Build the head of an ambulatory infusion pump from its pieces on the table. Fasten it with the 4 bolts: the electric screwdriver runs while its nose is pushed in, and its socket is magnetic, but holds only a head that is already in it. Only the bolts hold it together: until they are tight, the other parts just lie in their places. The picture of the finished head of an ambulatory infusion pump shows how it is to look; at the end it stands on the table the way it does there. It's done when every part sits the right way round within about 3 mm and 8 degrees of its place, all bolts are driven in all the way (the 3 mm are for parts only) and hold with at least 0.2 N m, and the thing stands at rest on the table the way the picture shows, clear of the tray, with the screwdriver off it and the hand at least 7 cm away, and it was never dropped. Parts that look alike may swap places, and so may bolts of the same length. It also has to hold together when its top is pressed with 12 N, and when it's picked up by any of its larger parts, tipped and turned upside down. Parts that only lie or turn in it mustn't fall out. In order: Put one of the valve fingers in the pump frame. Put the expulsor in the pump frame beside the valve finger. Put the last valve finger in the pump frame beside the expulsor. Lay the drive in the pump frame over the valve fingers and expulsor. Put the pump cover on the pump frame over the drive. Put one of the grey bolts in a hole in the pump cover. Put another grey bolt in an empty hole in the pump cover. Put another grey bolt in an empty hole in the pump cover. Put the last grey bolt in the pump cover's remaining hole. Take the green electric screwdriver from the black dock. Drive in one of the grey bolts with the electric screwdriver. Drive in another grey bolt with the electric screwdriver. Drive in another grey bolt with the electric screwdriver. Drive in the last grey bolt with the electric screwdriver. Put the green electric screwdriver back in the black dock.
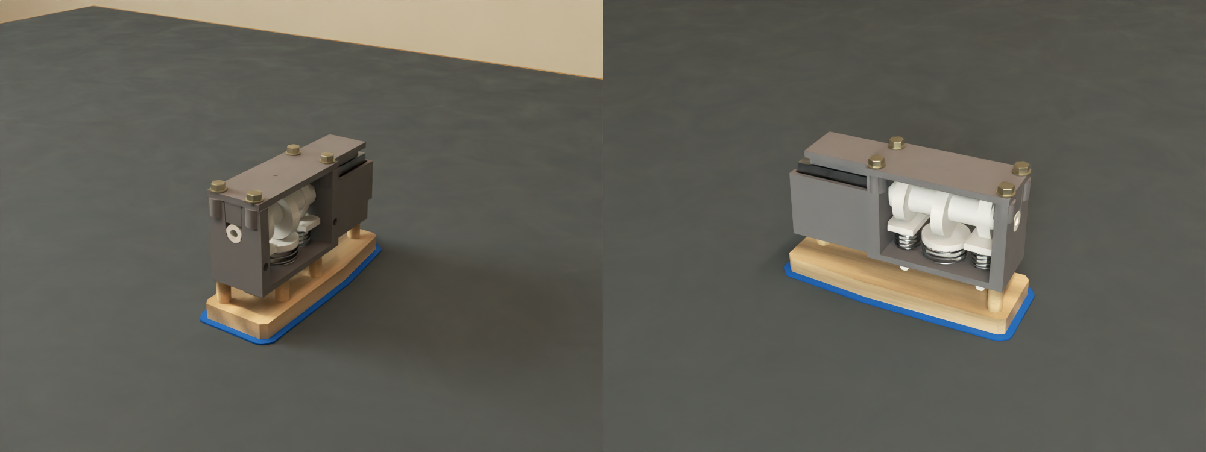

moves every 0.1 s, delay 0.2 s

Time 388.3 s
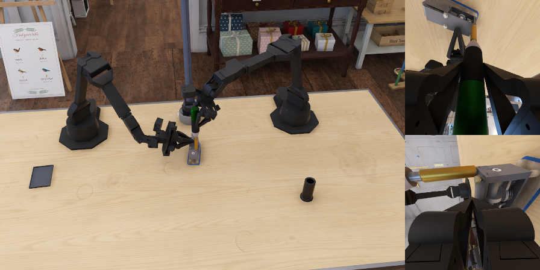C540 R491770557594527521472596499000 L491742546455588487529501404030

L501505502
hold
hold
hold
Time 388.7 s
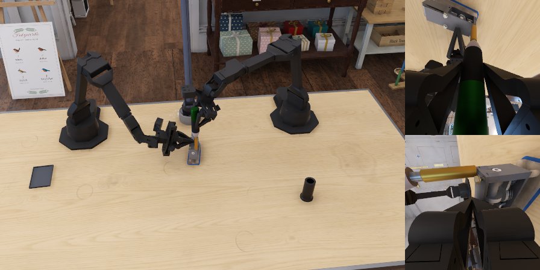C540 R491770557594527521472596499000 L491742546455588487529501404030

hold
hold
hold
L501504502500501499500
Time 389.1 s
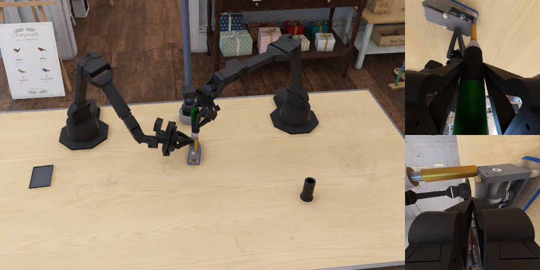C540 R491770557594527521472596499000 L492742546455588487529501404030

hold
hold
hold
hold
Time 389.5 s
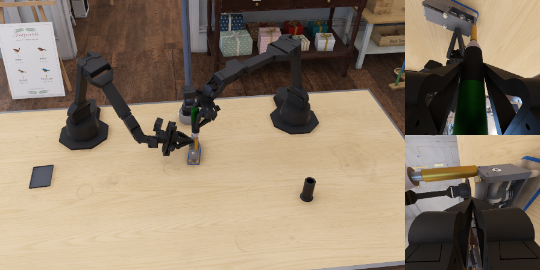C540 R491770557594527521472596499000 L492743546455588487529501404030

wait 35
L500500501
L498493500499500501500
L497483500498500503500
L498472501497500504500
L499463502496501506500
L499458502
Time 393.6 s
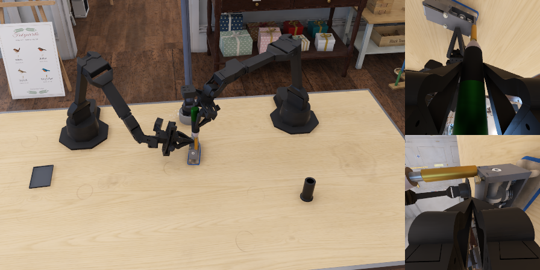C540 R491770557594527521472596499000 L492742546455588487530501404030

L497455502
L491461502497500504500
L484469501498500503500
L481477502
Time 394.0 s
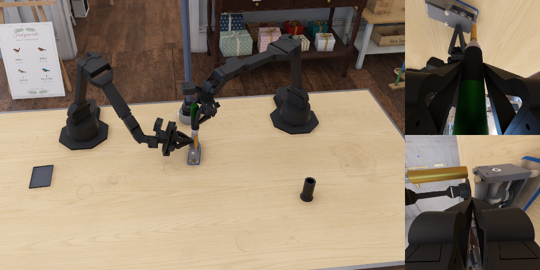C540 R491770557594527521472596499000 L491736546454588487529501404030

L481486502
hold
hold
hold
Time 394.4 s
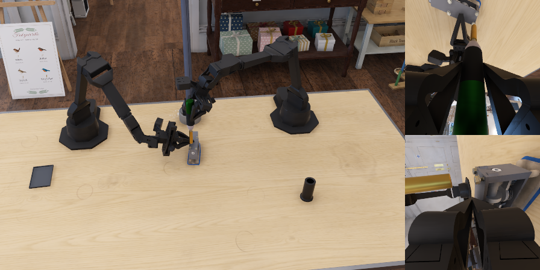C540 R491770557594527521472596499000 L486734547454588487529501404030

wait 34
L500488500
L501489500
L501492500
L501495500
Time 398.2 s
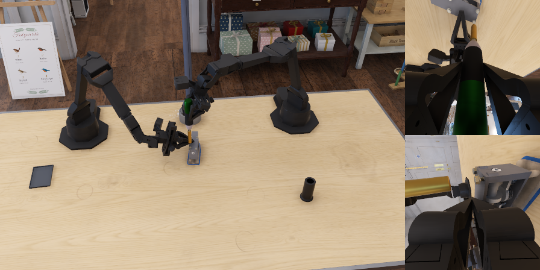C540 R491770557594527521472596499000 L486734547454588487529501404030

L500495500
L499494500498500504500
L499492500
L499491501
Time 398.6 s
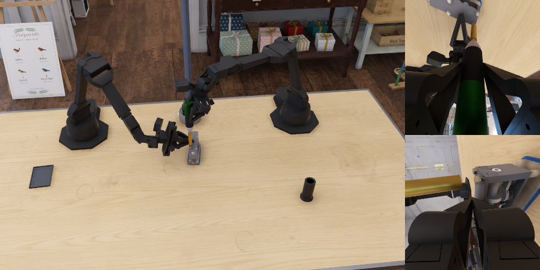C540 R491770557594527521472596499000 L486737547455588487529501404030

L500489501
L500489500
L499492500499500503500
L499494500499500502500
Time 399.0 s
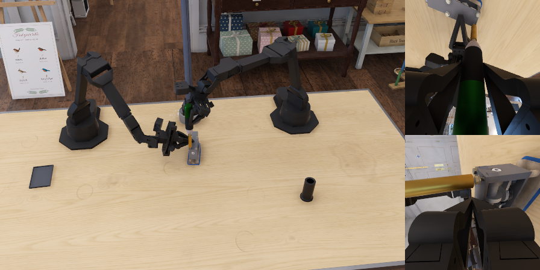C540 R491770557594527521472596499000 L486739547455588487529501404030

L499495500
L499496500500500501500
L499497500
L500498500
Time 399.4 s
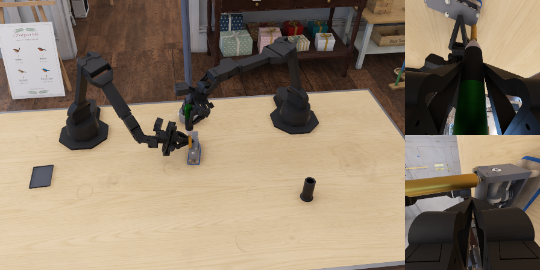C540 R491770557594527521472596499000 L486740547455588488529501404030

L500498501
L500499501
hold
L500498501500500500500
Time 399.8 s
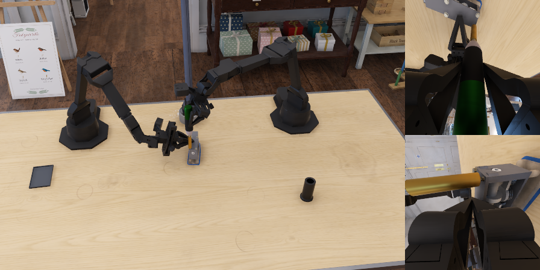C540 R491770557594527521472596499000 L486741547455588487528501404030

L500497501
hold
L501498501500500499500
L502498501
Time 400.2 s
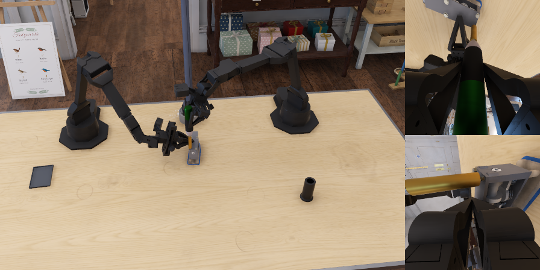C540 R491770557594527521472596499000 L486741547455588488528501404030

L502499502501500499500
hold
L501498502501500500500
L500498502
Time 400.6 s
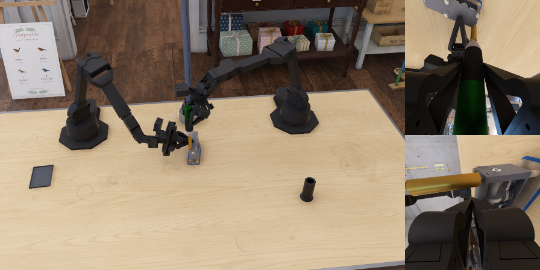C540 R491770557594527521472596499000 L486741547455588488528501404030

L500498501
hold
L500498500500499500500
hold
L502499501500499499500
L502500501500500499500
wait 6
L502501501
hold
L501502500
L501503500
L501505500
L501506500
L501506500
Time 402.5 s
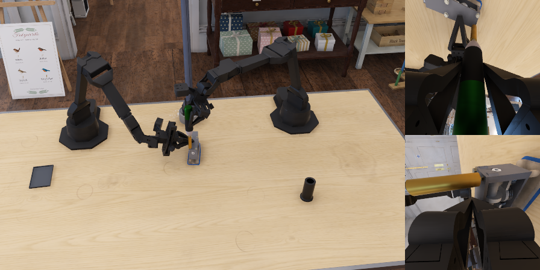C540 R491770557594527521472596499000 L486741547455588487528501404030

hold
hold
L501504500
hold
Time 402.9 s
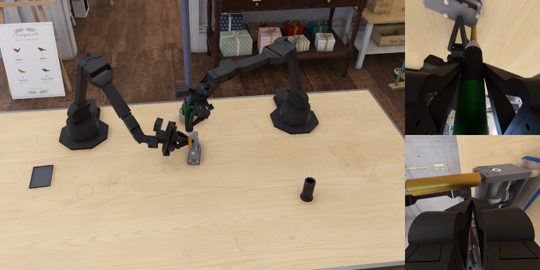C540 R491770557594527521472596499000 L486741547455588487529501404030

L501504500
L501505500
hold
hold
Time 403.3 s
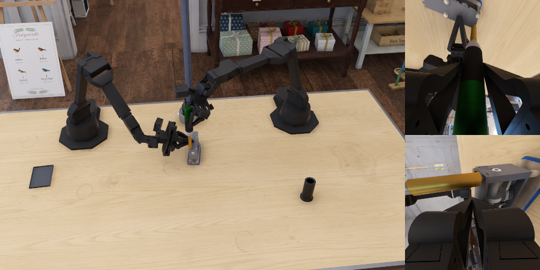C540 R491770557594527521472596499000 L485741547455588487529501404030

hold
hold
L501505501
hold
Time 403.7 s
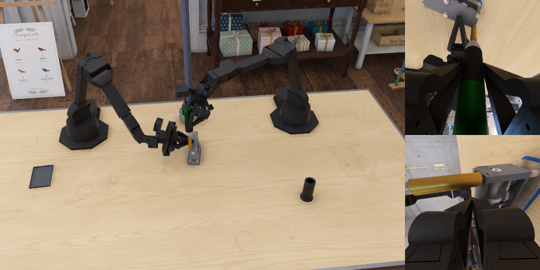C540 R491770557594527521472596499000 L485742547454588487529501404030

hold
hold
hold
L501505501
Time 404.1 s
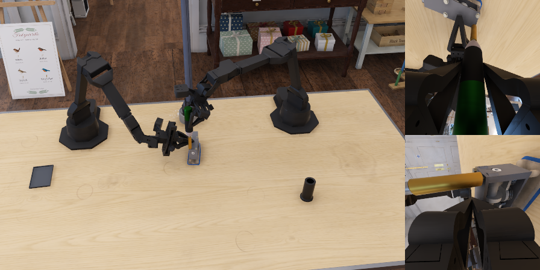C540 R491770557594527521472596499000 L485742547454588487529501404030

hold
hold
hold
L501505501
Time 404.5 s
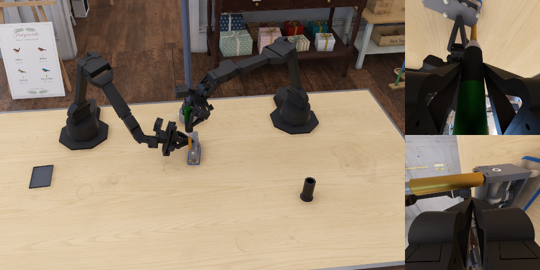C540 R491770557594527521472596499000 L485742547454588487529501404030

hold
L502505501
hold
L502505501
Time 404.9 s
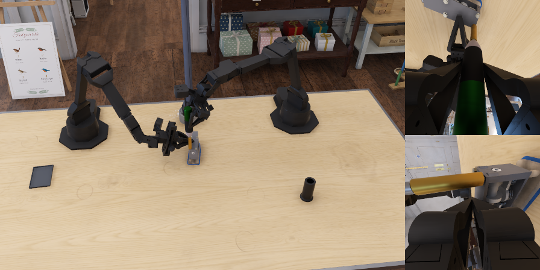C540 R491770557594527521472596499000 L485742547454588487529501404030

hold
hold
hold
hold
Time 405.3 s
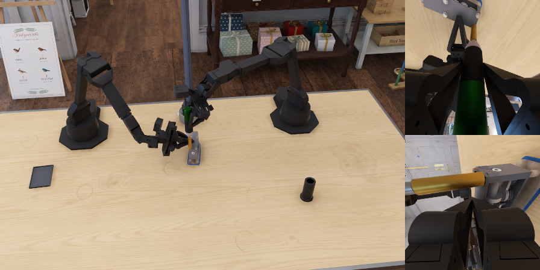C540 R491770557594527521472596499000 L485742547454588487529501404030

hold
hold
L501504502
hold
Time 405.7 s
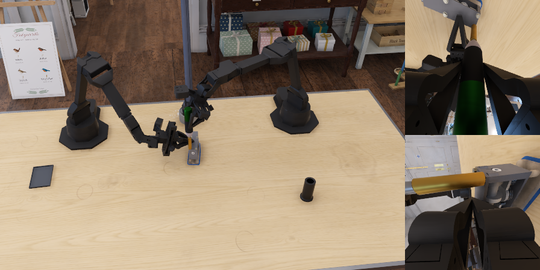C540 R491770557594527521472596499000 L485742546454588487530502405030

L500497501500501500500
L498488499499500502500
L497484499499500503500
L497482499498500503500
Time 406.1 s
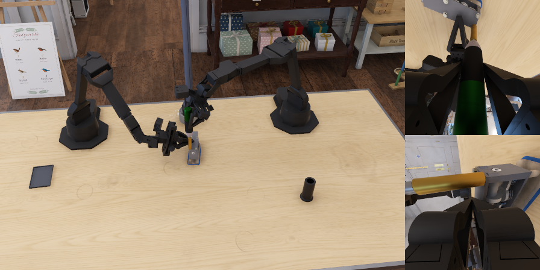C540 R491770557594527521472596499000 L485742546454588487529501404030

L498473501
L500459502496500505500
L502452502496500506500
L504453501
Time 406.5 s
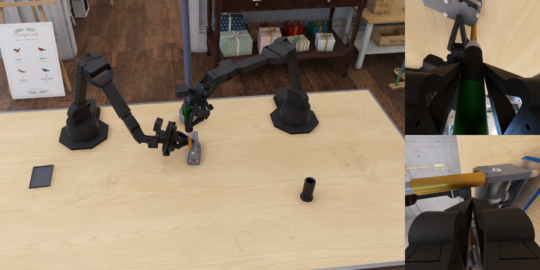C540 R491770557594527521472596499000 L485740547455588487529501404030

L504456500
hold
hold
hold
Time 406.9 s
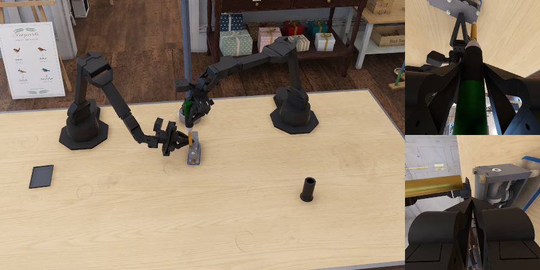C540 R491770557594527521472596499000 L486736547454588487529501404030

hold
hold
hold
hold
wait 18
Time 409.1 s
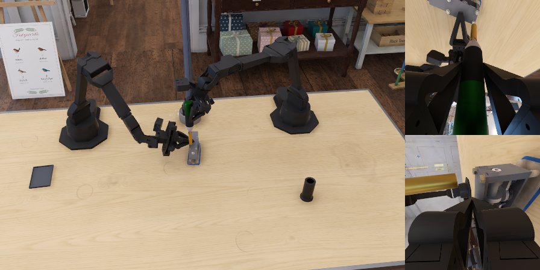C540 R491770557594527521472596499000 L486735547454588487529501404030

hold
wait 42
R499494499500500499500 L501470501
R498487498499500498500 L502466501
R495481497499500497500 L505462499496499506500
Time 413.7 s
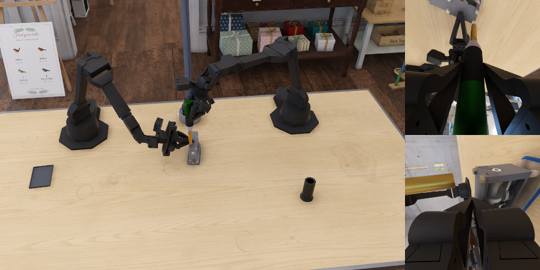C540 R491770557594527521472596499000 L486735547454588487529501404030

R490477497 L509460497496497506500
R484471496 L518460492497494505500
R477467496499500497540 L529461488497491504500
R469463497499500497540 L540464483497487504500
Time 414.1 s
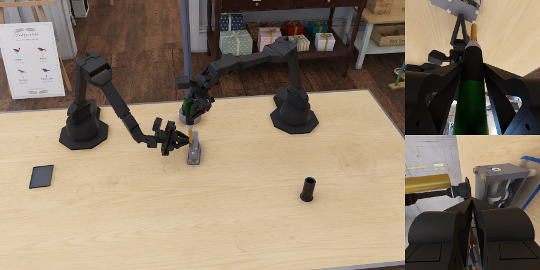C540 R489769556594528521472596499000 L487732546454588486530501405030

R463461498499500497540 L549469479497484504500
R459459501499500497537 L555474477497482504500
R457459504 L558476475497481504500
R460463506 L560478476497481504500
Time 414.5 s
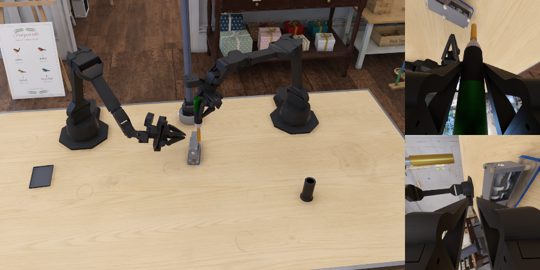C540 R479760555594527521472596500021 L498728541457588481543501410030

R464468507498500498500 L561479476496481504500
R472475506 L561480477496481504500
R479480505 L560480477496481504500
R487485503 L560481477496481503500
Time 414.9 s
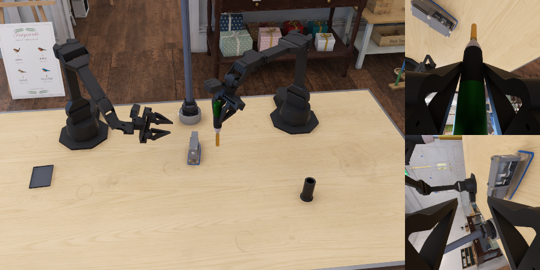C540 R467751556594527521473596500045 L517727533462588472561501421030

L560481477496481503500
L560482477496481503500
L560481477496481503500
L560482478496481502500
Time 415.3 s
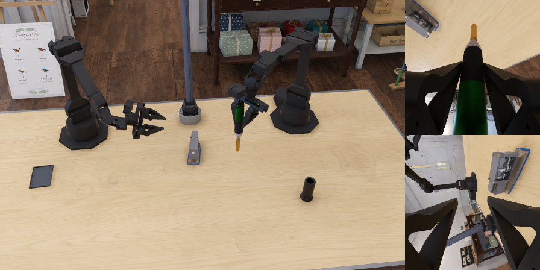C540 R463749557594527521473596499045 L535727526468588465576501435030

L560482479496481502500
L560480479496481502500
L560476478495481502500
L560479476496481502500
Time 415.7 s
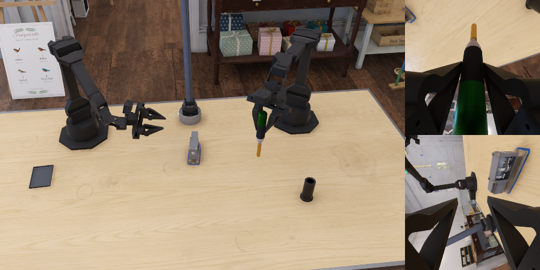C540 R463749557594527521473596499045 L554726518476588459588502452030

L559484474496481501500
L558487473497481501500
L558491473497481500500
L554493475497482500500
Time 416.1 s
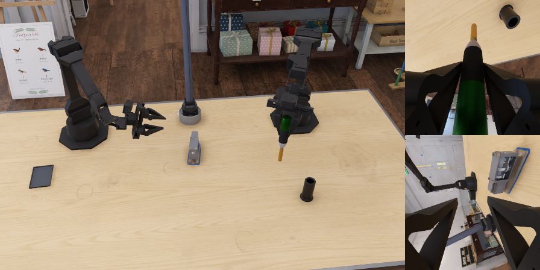C540 R463749557594527521473596499045 L573725511485588455596502472030

L549493477496484500500
L539499482496487501500
L530506486497491501500
L519511491498494500500
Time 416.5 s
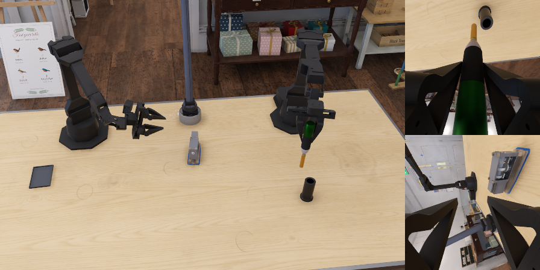C540 R463749557594527521473596499045 L591726504495588453600502491030

L510515495
L504510498498498500500
hold
L501496500496500500500
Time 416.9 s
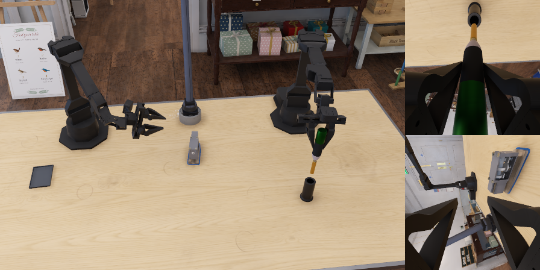C540 R463749557594527521473596499045 L597731501498588453600502498030

L501493500496500500500
hold
L501488500
hold
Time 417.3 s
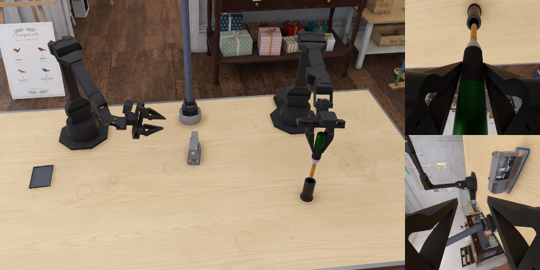C540 R463749557594527521473596499045 L597734501498588453600502498030

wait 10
L500490500
L499494500
L499499499
L499504499
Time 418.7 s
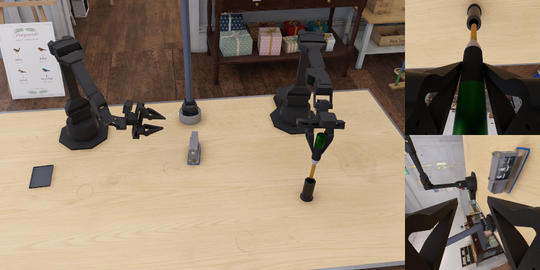C540 R463749557594527521473596499045 L597735501498588453600502498030

L499511499
L499518498497501501500
L499521498
L500523497498500500500
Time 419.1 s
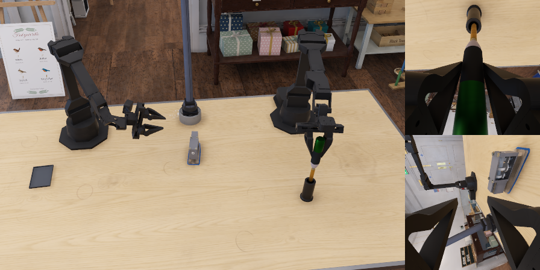C540 R463749557594527521473596499045 L597741501498588452600502498030

L501523497
L501522497
L500520498
L500517498
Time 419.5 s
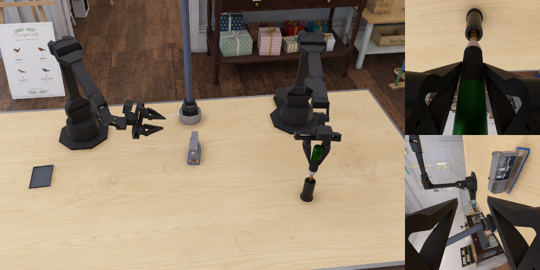C540 R463749557594527521473596499045 L597750501497588452600502498030

L500512498
L500507497
L500504497
L500503497
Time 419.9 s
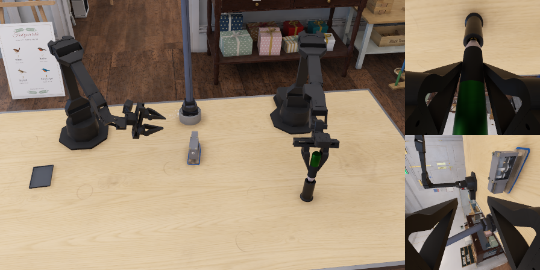C540 R463749557594527521473596499045 L597757501498588452600502498030

L500502497
L500500497
hold
L500496498
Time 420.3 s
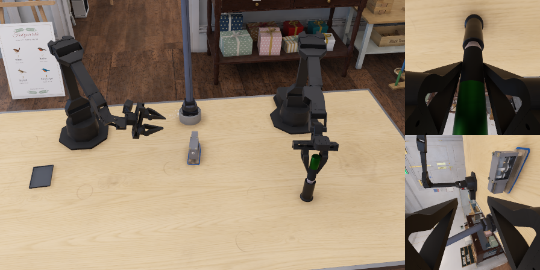C540 R463749557594527521473596499045 L597759501498588452600502498030

hold
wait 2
L500495498498500500520
hold
hold
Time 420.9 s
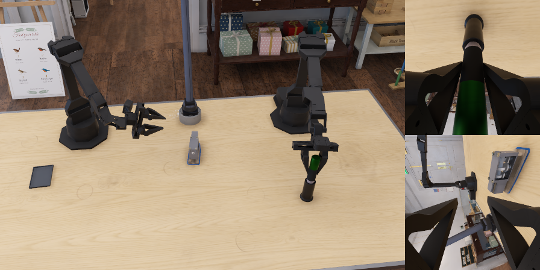C540 R463749557594527521473596499045 L597759501498588452600502498036

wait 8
L500493499
L500485499497500500500
L500476499496500500500
L500468502495500500500
